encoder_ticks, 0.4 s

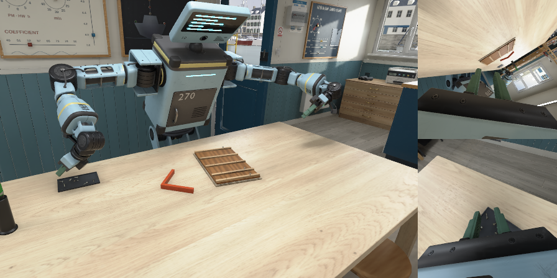R joints 93 96 -104 106 -119 96 155, 188 -656 814, -54 -47 -70, -67 74 3, 30. L joints 104 69 -86 61 -38 102 25, 466 456 959, -17 -81 -56, 58 -54 60, 28. Torso joints 415. Base. Camera 1239 -709 1321, -76 54 -37, 57 82 3
3105,3138,867,3258,700,3140,3815,30,3229,2836,1073,2747,1615,3205,2330,28,415,0,0,2048

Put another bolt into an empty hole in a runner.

3079,3112,845,3220,689,3095,3847,30,3228,2836,1073,2747,1615,3204,2330,28,416,0,0,2048
